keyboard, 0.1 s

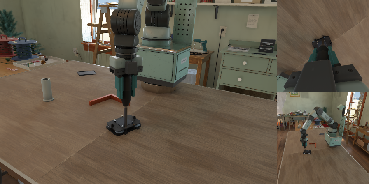R -34 262 648, 0 100 0, -88 0 -48, 35. Camera 414, 1 37 93, 100 -3 0

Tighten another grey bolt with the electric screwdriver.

> f1 x10
